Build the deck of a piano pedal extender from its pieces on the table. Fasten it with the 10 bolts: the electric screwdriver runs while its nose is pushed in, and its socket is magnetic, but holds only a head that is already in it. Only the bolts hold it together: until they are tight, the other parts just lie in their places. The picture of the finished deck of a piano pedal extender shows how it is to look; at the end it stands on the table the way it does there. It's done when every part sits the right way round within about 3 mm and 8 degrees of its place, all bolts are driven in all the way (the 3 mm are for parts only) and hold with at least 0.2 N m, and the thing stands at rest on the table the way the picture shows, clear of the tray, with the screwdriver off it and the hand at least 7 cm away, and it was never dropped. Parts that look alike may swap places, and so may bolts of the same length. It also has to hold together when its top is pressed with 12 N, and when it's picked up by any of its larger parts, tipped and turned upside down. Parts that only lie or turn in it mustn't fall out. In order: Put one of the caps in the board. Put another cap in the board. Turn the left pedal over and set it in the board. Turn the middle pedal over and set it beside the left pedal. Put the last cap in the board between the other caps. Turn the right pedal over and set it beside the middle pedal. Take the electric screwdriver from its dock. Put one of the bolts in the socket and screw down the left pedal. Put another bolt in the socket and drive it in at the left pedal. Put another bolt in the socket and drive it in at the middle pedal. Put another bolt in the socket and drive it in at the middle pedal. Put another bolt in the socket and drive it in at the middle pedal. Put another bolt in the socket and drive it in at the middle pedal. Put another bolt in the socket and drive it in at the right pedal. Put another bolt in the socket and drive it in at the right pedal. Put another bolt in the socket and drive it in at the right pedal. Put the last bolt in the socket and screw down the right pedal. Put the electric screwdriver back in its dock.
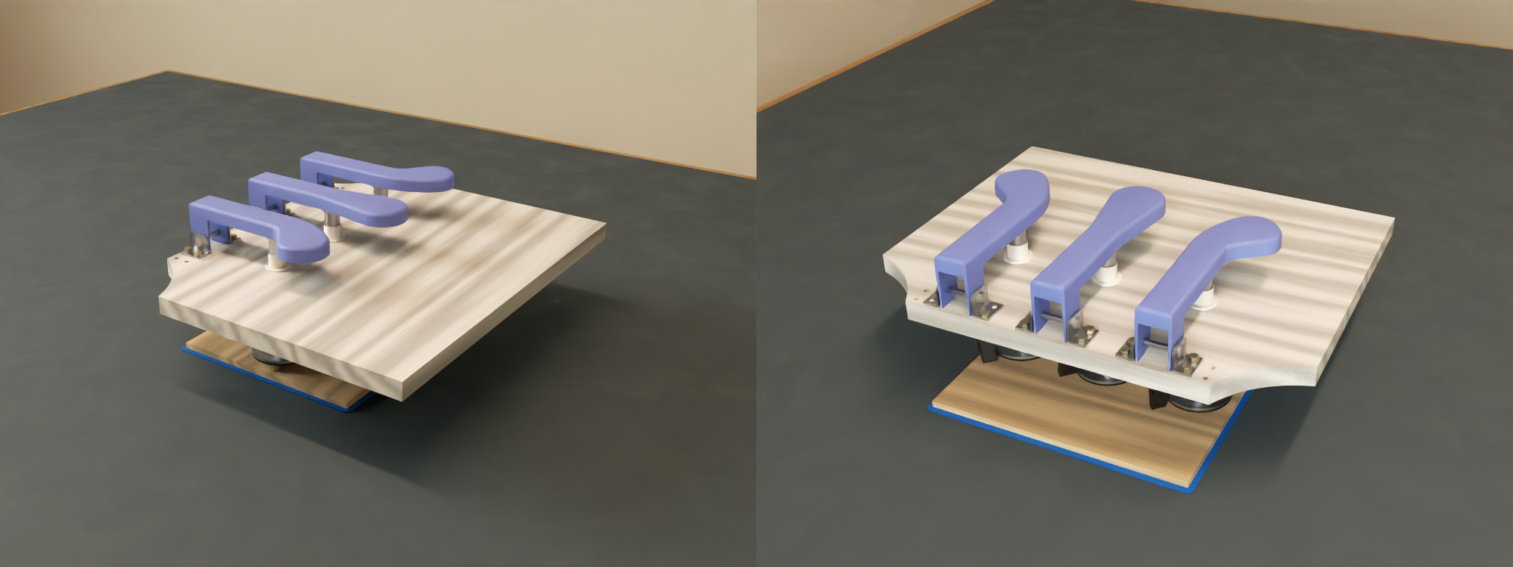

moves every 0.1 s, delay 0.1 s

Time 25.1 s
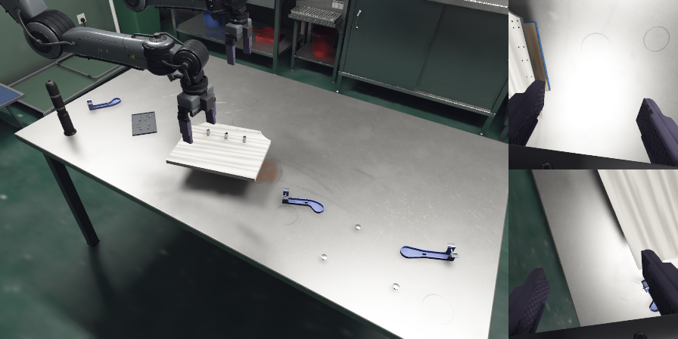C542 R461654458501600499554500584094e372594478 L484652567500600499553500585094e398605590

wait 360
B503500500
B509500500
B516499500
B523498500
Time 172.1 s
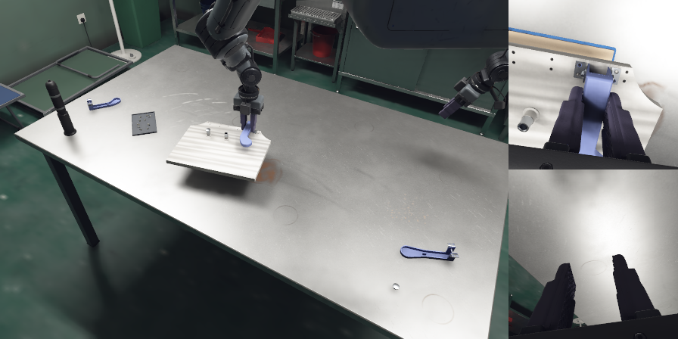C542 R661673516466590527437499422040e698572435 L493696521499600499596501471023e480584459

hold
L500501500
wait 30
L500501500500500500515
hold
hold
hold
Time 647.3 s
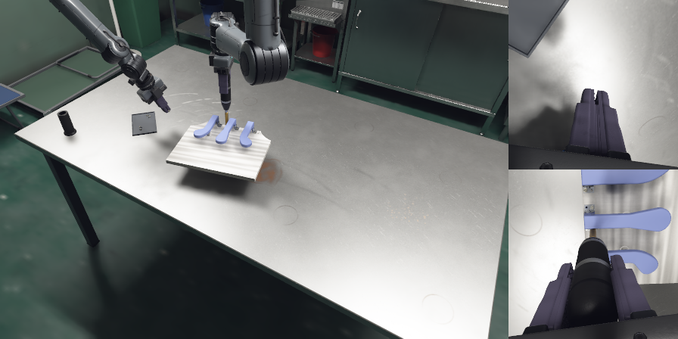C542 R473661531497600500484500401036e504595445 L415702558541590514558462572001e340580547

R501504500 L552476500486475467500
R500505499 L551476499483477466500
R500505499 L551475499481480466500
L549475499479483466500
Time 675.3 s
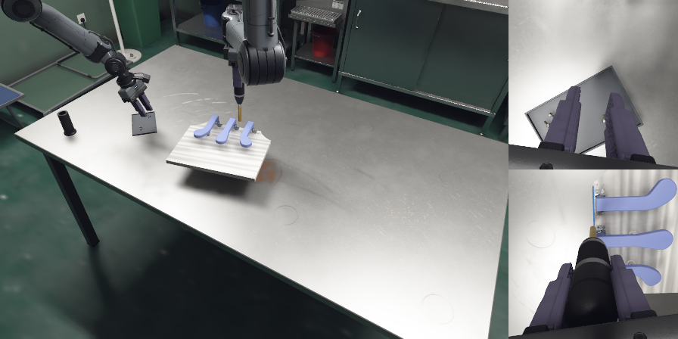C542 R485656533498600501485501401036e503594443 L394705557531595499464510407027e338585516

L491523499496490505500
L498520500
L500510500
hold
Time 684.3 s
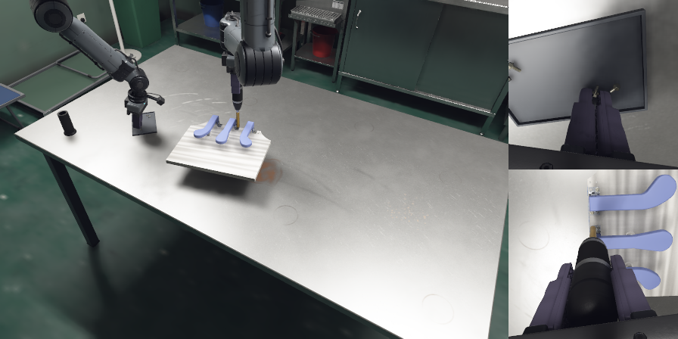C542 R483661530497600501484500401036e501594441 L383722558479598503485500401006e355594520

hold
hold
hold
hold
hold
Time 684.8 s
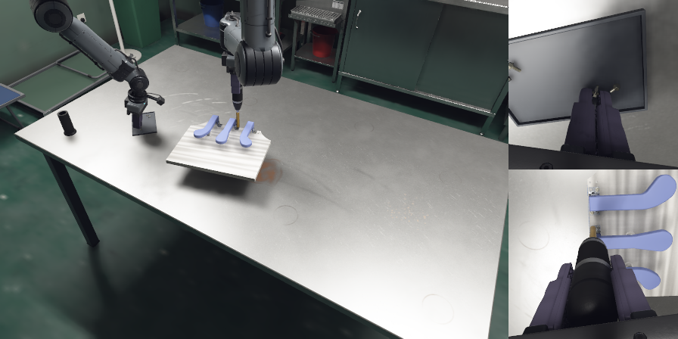C542 R483661530497600501484500401036e501594441 L383722558479598503485500401006e355594520

hold
hold
hold
hold
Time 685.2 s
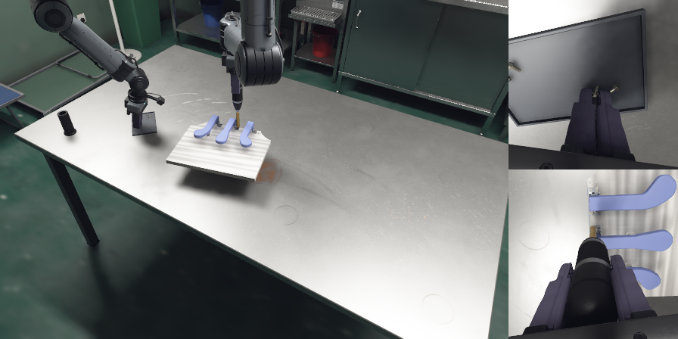C542 R483661530498600501484500401036e501594441 L383722558479598503485500401006e355594520

hold
hold
hold
L501496501
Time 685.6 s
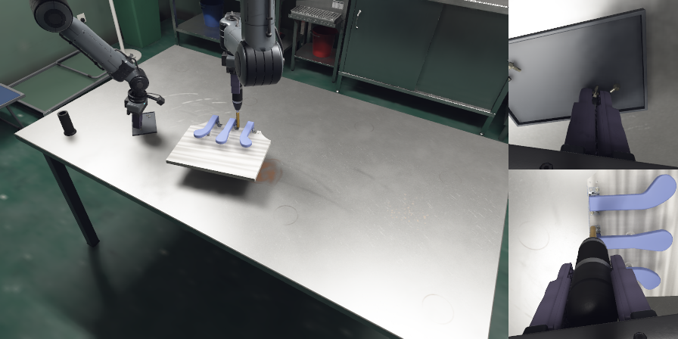C542 R483661530498600501484500401036e501594441 L383722558479598503485500401006e355594520

R499499500 L502491503
L502495503
R499500500 L501503502
L501506501
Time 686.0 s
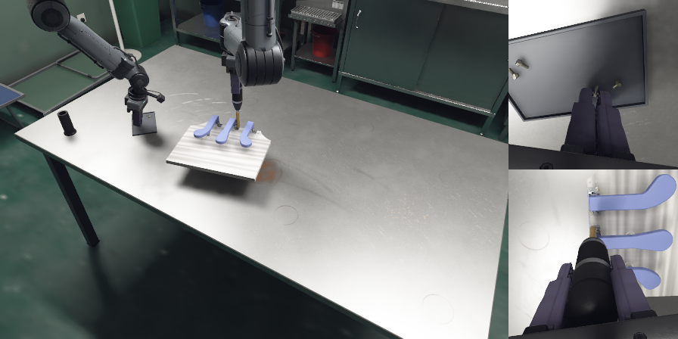C542 R483661530498600501484501401036e502594442 L383719559479598503485500401006e354593519

R500500500 L500504500501500500514
R500500500 L500502500500500500507
R499501500
R499502500 L500500501
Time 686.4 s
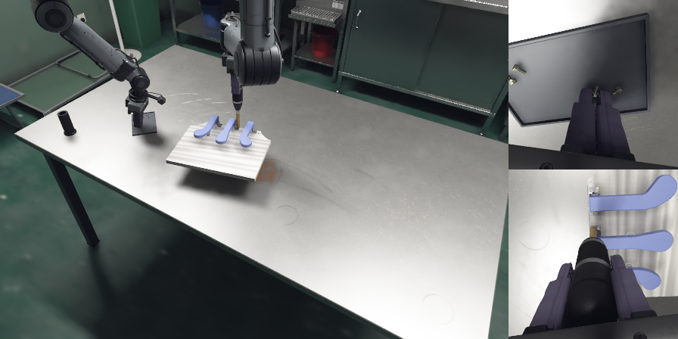C542 R483661530498600501484501401036e501594441 L383721559479598503485500401006e356594520

R500503500
R500504499
R500505500
hold
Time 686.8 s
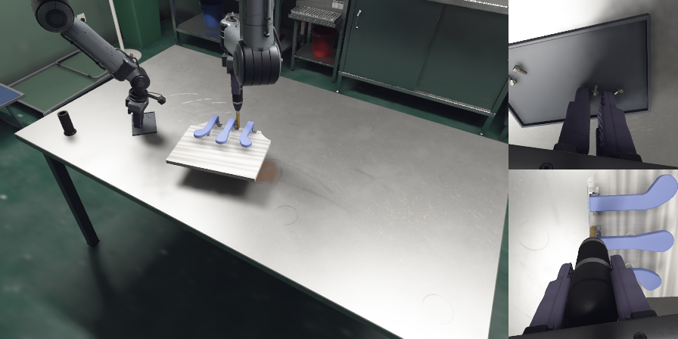C542 R483662530497600501484500401036e500594441 L383721559479598503485500401013e356594520

R499503499 L500500500500500500515
R499504499 L505495499500500494500e490496497
L512487498499500487500
L513486498498500483500
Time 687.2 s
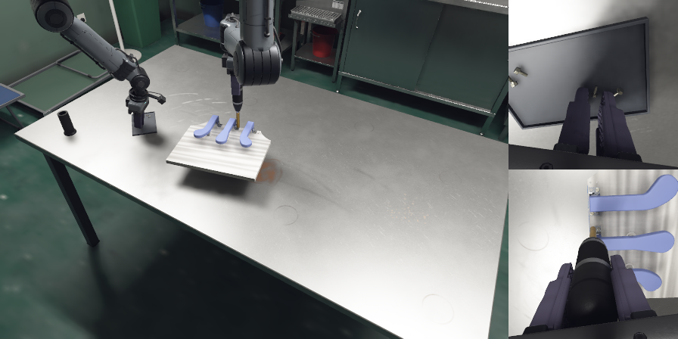C542 R483662531497600501484500401036e500594442 L385720558485599503485500401023e352592518

R500504500 L515491498497500482500
L511496498498500487500
R499504499500500500500
R500504499 L501500499
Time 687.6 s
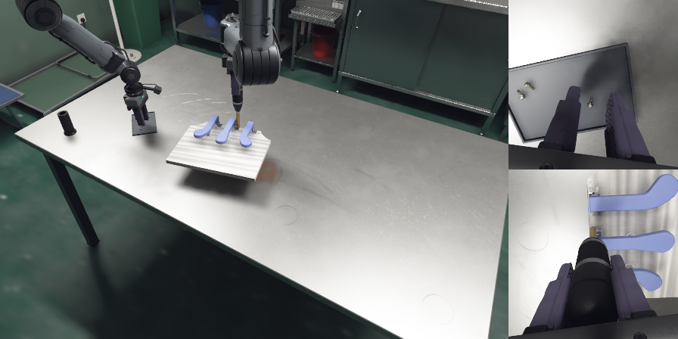C542 R483662531498600500484500401036e500594442 L390716558506600500485501401028e349591516

hold
hold
R499504499
hold
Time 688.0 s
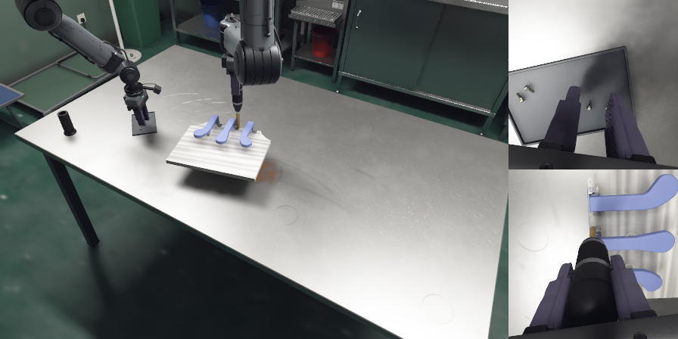C542 R483663531497600500485500401036e499594442 L390716558506600500485501401028e349591516

R499504499
hold
hold
hold
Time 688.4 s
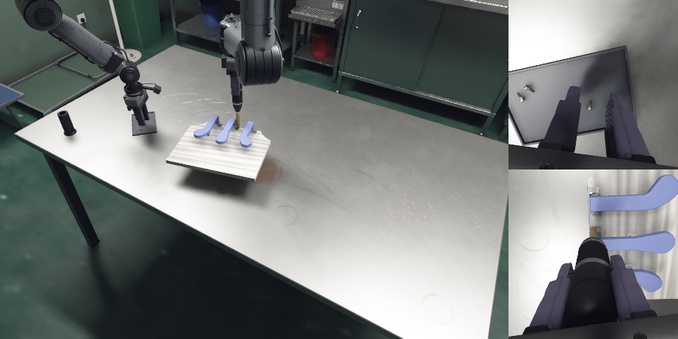C542 R483663531498600501484500401036e501594442 L390716558506600500485501401028e349591516

hold
hold
hold
R499504499
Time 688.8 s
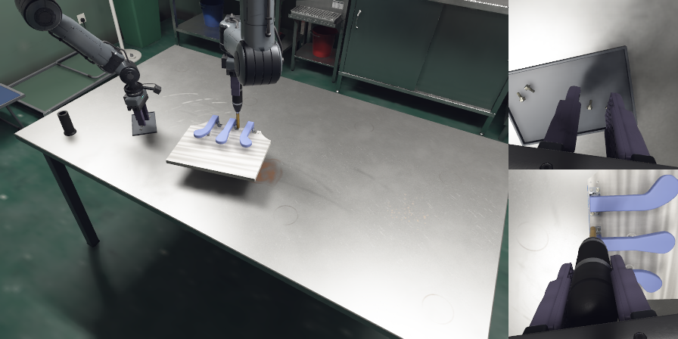C542 R483663531498600501484500401036e501594442 L390716558506600500485501401028e349591516

R500503499
R500501499
R500500499
R500499499
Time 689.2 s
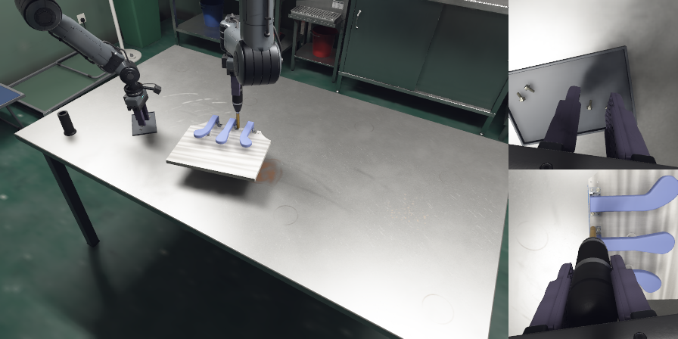C542 R483663531498600501485500401036e500594442 L390716558506600500485501401028e349591516

R499498499
hold
hold
R500500500
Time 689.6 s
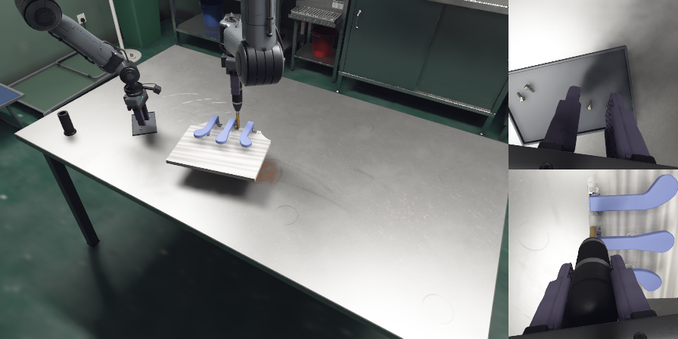C542 R483662530498600501484501401036e501594442 L390716558506600500485501401028e349591516

hold
hold
hold
hold
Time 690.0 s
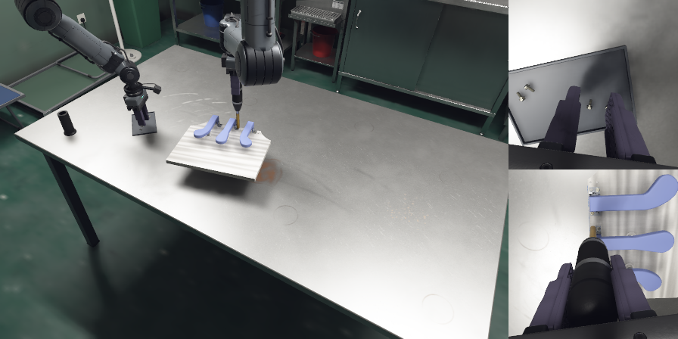C542 R483662530498600501484500401036e501594442 L390716558506600500485501401028e349591515

hold
hold
hold
hold
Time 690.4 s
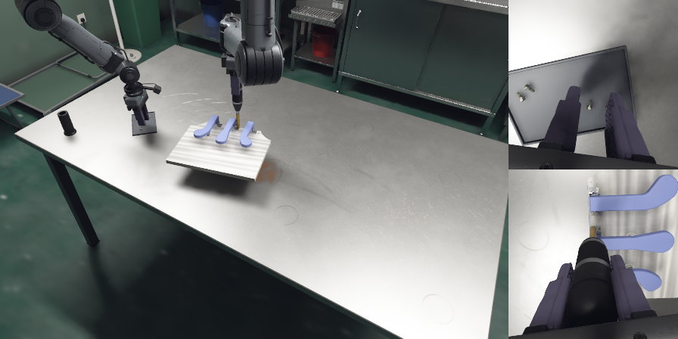C542 R483662530498600501484500401036e501594442 L390716558506600500485501401028e349591516

hold
hold
hold
hold
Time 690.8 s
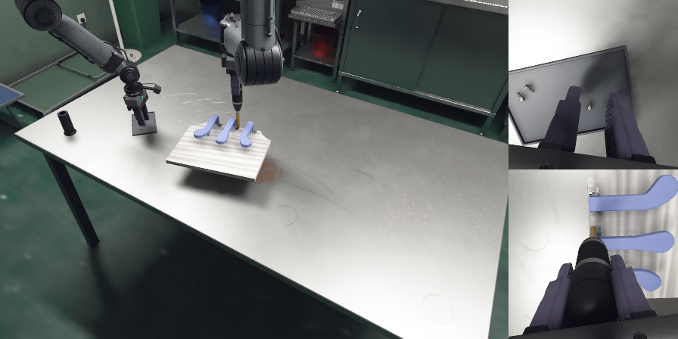C542 R483662530498600501484500401036e500594442 L390716558506600500485501401028e349591516

hold
hold
hold
hold
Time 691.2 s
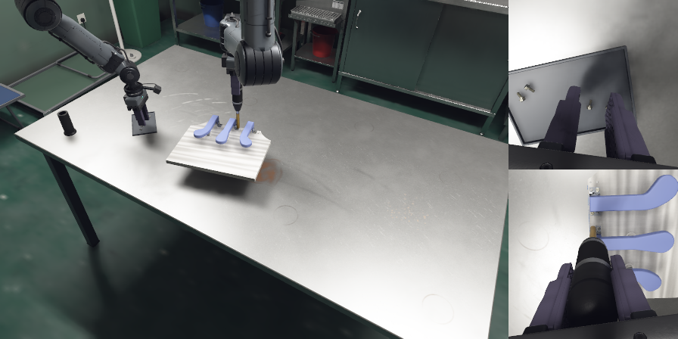C542 R483662530498600501484500401036e500594442 L390716558506600500485501401028e349591516

hold
hold
hold
hold
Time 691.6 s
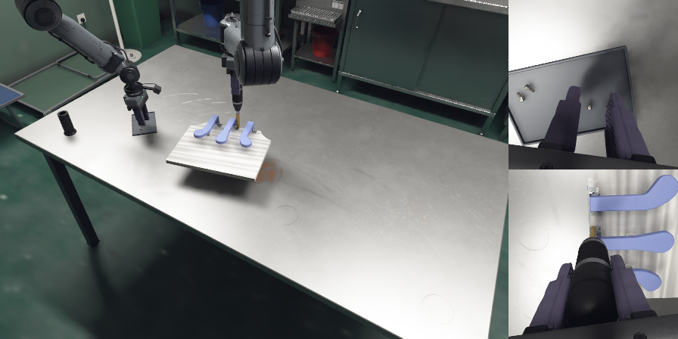C542 R483662530498600501484500401036e501594442 L390716558506600500485501401028e349591516

hold
hold
hold
hold
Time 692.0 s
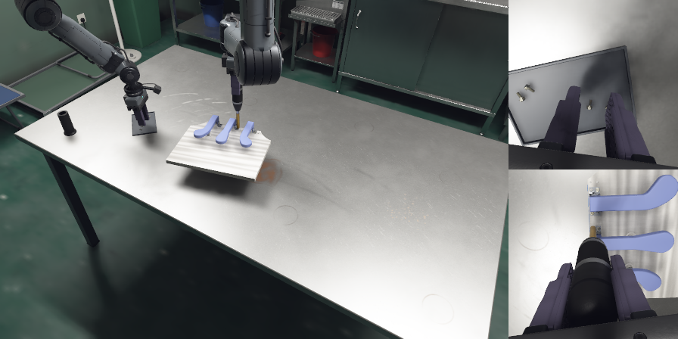C542 R483662530498600501484500401036e501594442 L390716558506600500485501401028e349591516

hold
hold
hold
hold
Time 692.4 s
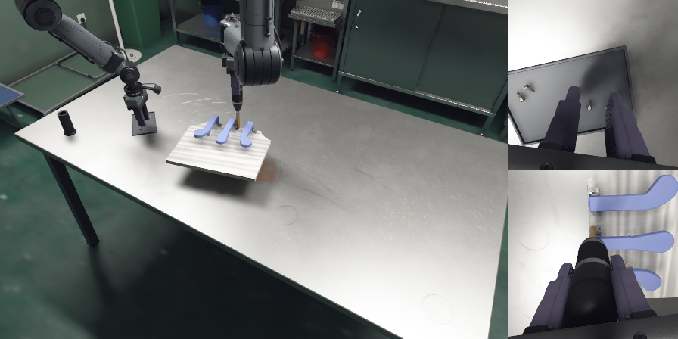C542 R483662530498600501484500401036e501594442 L390716558506600500485501401028e349591516

hold
hold
hold
hold
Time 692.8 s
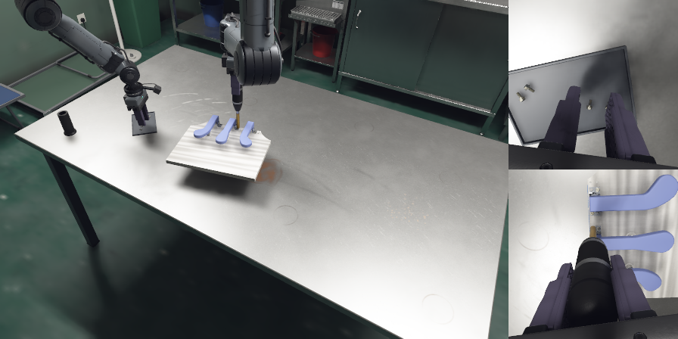C542 R483662530498600501484500401036e500594442 L390716558506600500485501401028e349591516

hold
hold
hold
hold
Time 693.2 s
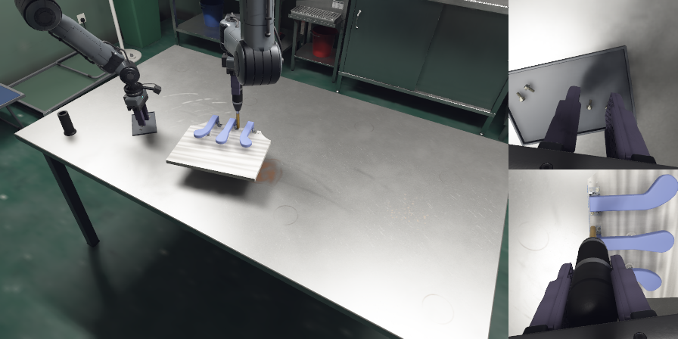C542 R483662530498600501484500401036e500594442 L390716558506600500485501401028e349591516

hold
hold
L500500500500500500480
R500499500 L500503500500501500500
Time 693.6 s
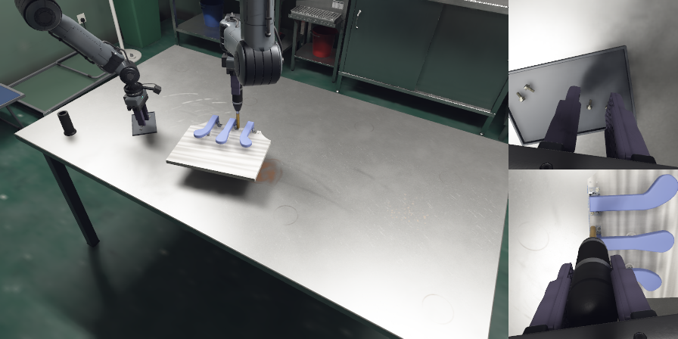C542 R483662530498600501484500401036e501594442 L390716558506600500485501401028e349591516

R499497500 L500508500500503500500
R500496500 L500511500500504500500
R500495500 L500510501
R500495500 L500507500
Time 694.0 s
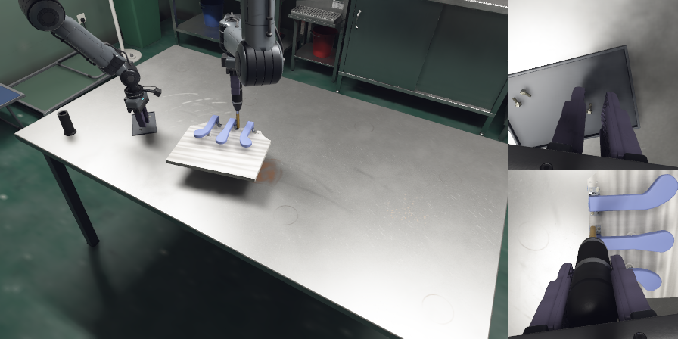C542 R483661530498600501484500401036e501594441 L390720558506600500481501402006e352592518

L500505500
L501503500
L501502500
L500502500
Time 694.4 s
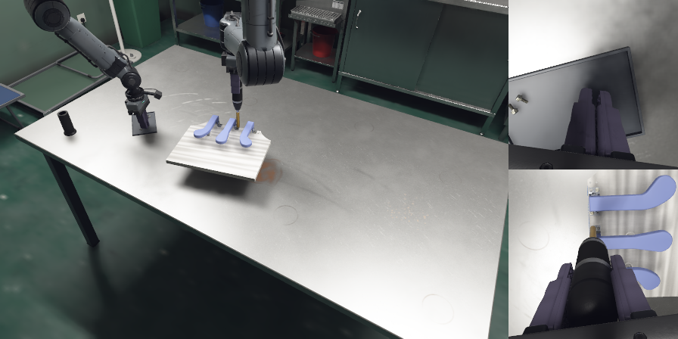C542 R483661530498600501484500401036e502594442 L390721558506600500481501402006e354593519

hold
L500501500
hold
hold
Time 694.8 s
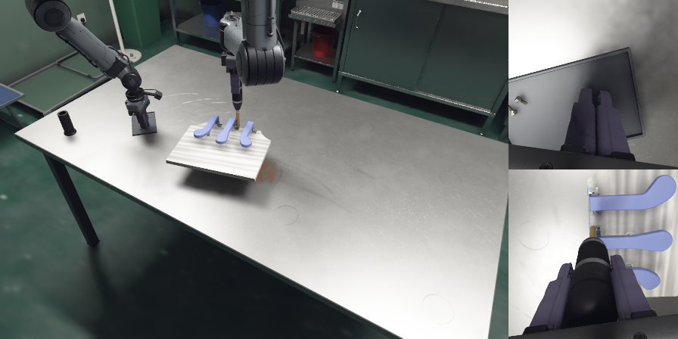C542 R483661530498600501484500401036e501594442 L390722558506600499481501402006e354593519

hold
hold
L500501500500500499494
hold
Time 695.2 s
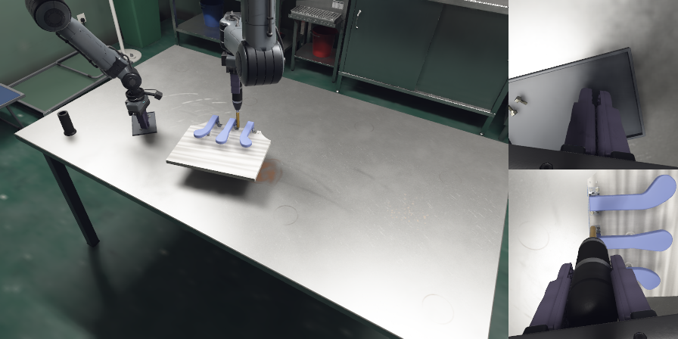C542 R483661530498600501484500401036e502594442 L390722558506600499481501402006e354593519

L500501500500500500500
hold
hold
hold
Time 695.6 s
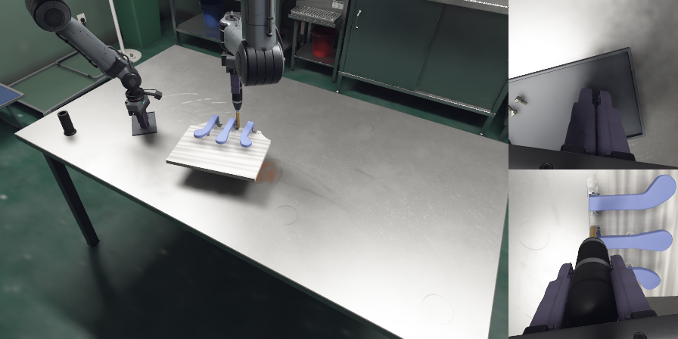C542 R483661530498600501484500401036e501594442 L390722558506600499481501402006e354593519

hold
hold
hold
hold
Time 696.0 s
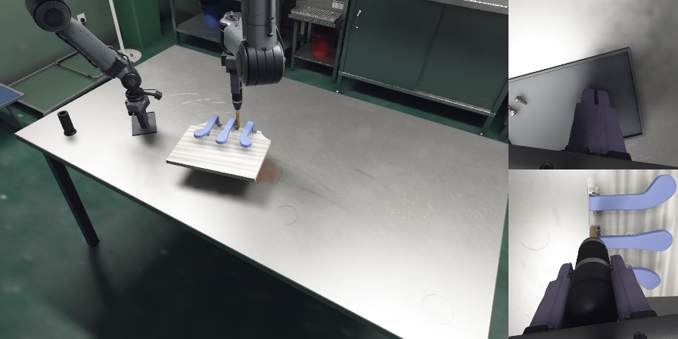C542 R483661530498600501484500401036e502594442 L390722558506600499481501402002e354593519

hold
hold
hold
hold
